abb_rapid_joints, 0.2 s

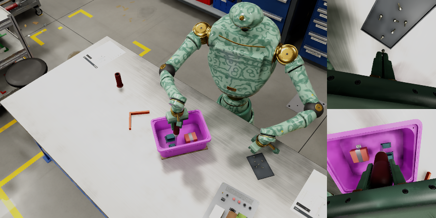R joints 75 21 -59 75 109 -133 -133, 578 -164 195, 3 -4 -100, 70 -71 5, 35. L joints 52 47 -58 95 107 -103 -43, 456 246 66, -11 -22 -97, 91 -41 -1, 2. Torso joints 323. Base. Camera 1448 302 1521, -55 -34 -76, -47 88 -6
T_ROB_R: MoveAbsJ [75.3,21.4,-58.8,74.6,108.9,-132.7,-132.9], vmax, fine, tool0;
T_ROB_R: g_MoveTo 34.7;
T_ROB_L: MoveAbsJ [52.3,47.3,-57.7,95.1,106.8,-103.3,-42.9], vmax, fine, tool0;
T_ROB_L: g_MoveTo 1.7;
Set_torso [322.9];
Set_base [0.0,0.0,0.0];

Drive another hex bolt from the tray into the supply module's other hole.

T_ROB_R: MoveAbsJ [75.1,21.4,-58.6,74.3,108.7,-132.4,-133.3], vmax, fine, tool0;
T_ROB_R: g_MoveTo 22.2;
T_ROB_L: MoveAbsJ [52.3,47.0,-57.9,94.6,108.2,-98.9,-26.3], vmax, fine, tool0;
T_ROB_L: g_MoveTo 0.0;
